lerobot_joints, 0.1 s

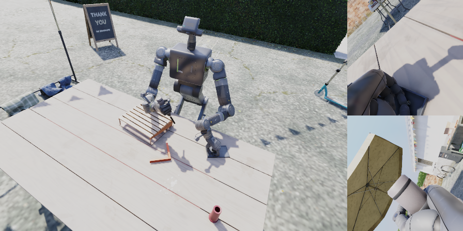R joints 37 2 -27 81 128 -45 15, 498 90 326, -42 75 51, 90 43 10, 0, tips 35 63 103, 20 36 70, 6 34 70, -9 30 66, -21 29 65. L joints 31 30 -25 89 -3 -107 91, 493 390 -3, 1 4 -100, -18 -98 -4, 0, tips 18 -40 104, 19 -54 106, 7 -44 64, -10 -41 57, -21 -41 52. Torso joints 268. Base. Camera 1292 431 948, -70 -29 -65, -42 90 5
{"right_j1.pos": 36.8, "right_j2.pos": 2.5, "right_j3.pos": -27.2, "right_j4.pos": 80.8, "right_j5.pos": 127.9, "right_j6.pos": -44.7, "right_j7.pos": 15.1, "right_grip.pos": 0, "right_thumb_x.pos": 35.4, "right_thumb_y.pos": 62.8, "right_thumb_z.pos": 103.1, "right_index_x.pos": 19.6, "right_index_y.pos": 35.9, "right_index_z.pos": 70.2, "right_middle_x.pos": 5.5, "right_middle_y.pos": 34.3, "right_middle_z.pos": 70.0, "right_ring_x.pos": -9.0, "right_ring_y.pos": 30.0, "right_ring_z.pos": 66.3, "right_little_x.pos": -21.2, "right_little_y.pos": 28.8, "right_little_z.pos": 64.7, "left_j1.pos": 30.8, "left_j2.pos": 30.3, "left_j3.pos": -25.4, "left_j4.pos": 89.1, "left_j5.pos": -2.7, "left_j6.pos": -106.7, "left_j7.pos": 91.1, "left_grip.pos": 0, "left_thumb_x.pos": 17.8, "left_thumb_y.pos": -40.1, "left_thumb_z.pos": 104.3, "left_index_x.pos": 19.1, "left_index_y.pos": -54.2, "left_index_z.pos": 105.5, "left_middle_x.pos": 6.7, "left_middle_y.pos": -43.9, "left_middle_z.pos": 63.8, "left_ring_x.pos": -9.6, "left_ring_y.pos": -41.0, "left_ring_z.pos": 57.4, "left_little_x.pos": -21.3, "left_little_y.pos": -40.6, "left_little_z.pos": 51.9, "t1.pos": 268.2, "forward.pos": 0.0, "left.pos": 0.0, "turn_left.pos": 0.0}

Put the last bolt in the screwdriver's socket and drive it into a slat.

{"right_j1.pos": 37.0, "right_j2.pos": 2.7, "right_j3.pos": -27.4, "right_j4.pos": 81.0, "right_j5.pos": 127.7, "right_j6.pos": -44.5, "right_j7.pos": 15.3, "right_grip.pos": 0, "right_thumb_x.pos": 33.9, "right_thumb_y.pos": 65.7, "right_thumb_z.pos": 101.4, "right_index_x.pos": 21.5, "right_index_y.pos": 45.6, "right_index_z.pos": 55.6, "right_middle_x.pos": 5.2, "right_middle_y.pos": 43.3, "right_middle_z.pos": 58.9, "right_ring_x.pos": -10.9, "right_ring_y.pos": 43.2, "right_ring_z.pos": 51.6, "right_little_x.pos": -22.0, "right_little_y.pos": 38.8, "right_little_z.pos": 46.9, "left_j1.pos": 30.7, "left_j2.pos": 30.2, "left_j3.pos": -25.4, "left_j4.pos": 89.0, "left_j5.pos": -2.6, "left_j6.pos": -106.6, "left_j7.pos": 91.1, "left_grip.pos": 0, "left_thumb_x.pos": 17.9, "left_thumb_y.pos": -43.1, "left_thumb_z.pos": 103.1, "left_index_x.pos": 19.1, "left_index_y.pos": -51.6, "left_index_z.pos": 105.1, "left_middle_x.pos": 6.7, "left_middle_y.pos": -44.9, "left_middle_z.pos": 62.8, "left_ring_x.pos": -10.6, "left_ring_y.pos": -42.2, "left_ring_z.pos": 56.2, "left_little_x.pos": -21.3, "left_little_y.pos": -41.5, "left_little_z.pos": 51.1, "t1.pos": 268.2, "forward.pos": -0.1, "left.pos": 0.0, "turn_left.pos": 0.0}
